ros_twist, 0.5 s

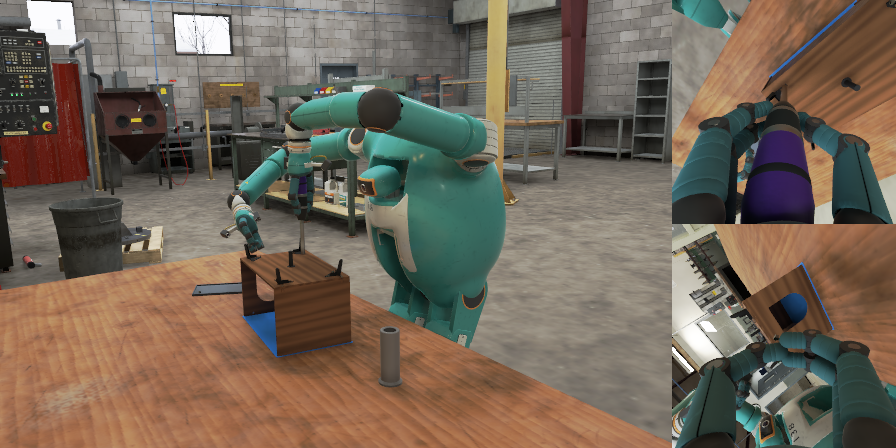R 426 -236 916, 21 89 -40, -52 -25 -82, 0, tips 0 -5 128, 12 4 130, -12 5 130. L 373 -39 1043, 1 -4 -100, 77 64 -2, 20, tips 0 19 144, 12 -20 146, -12 -17 145. Base. Camera 1099 1338 1319, -51 -84 -20, -85 52 -3

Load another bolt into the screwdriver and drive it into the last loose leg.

right_twist: {linear: {x: -0.040, y: 0.058, z: 0.035}, angular: {x: 0.22, y: -1.52, z: 0.44}}
right_gripper: {position: 0.000}
right_thumb: {thumb_x: 0.000, thumb_y: 0.003, thumb_z: 0.000}
right_index: {index_x: 0.000, index_y: -0.004, index_z: -0.001}
right_middle: {middle_x: 0.000, middle_y: -0.002, middle_z: -0.001}
left_twist: {linear: {x: 0.000, y: 0.000, z: 0.000}, angular: {x: 0.00, y: 0.00, z: 0.00}}
left_gripper: {position: 0.006}
left_thumb: {thumb_x: 0.000, thumb_y: 0.000, thumb_z: 0.000}
left_index: {index_x: 0.000, index_y: 0.000, index_z: 0.000}
left_middle: {middle_x: 0.000, middle_y: 0.000, middle_z: 0.000}
cmd_vel: {linear: {x: 0.000, y: 0.000}, angular: {z: 0.000}}
